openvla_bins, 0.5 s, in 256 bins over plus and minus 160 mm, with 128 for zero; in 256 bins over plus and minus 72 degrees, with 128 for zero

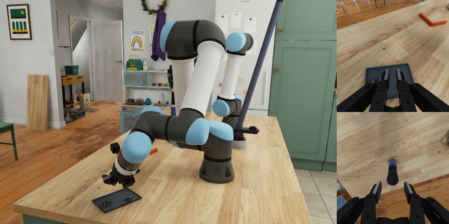R 44 -198 2063, -1 98 22, -60 16 -78, 50. L -177 238 968, -33 52 78, 85 -19 49, 15. Camera 522, 1 -98 -21

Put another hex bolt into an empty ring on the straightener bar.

128 128 128 128 128 128 151 122 158 93 126 124 134 45
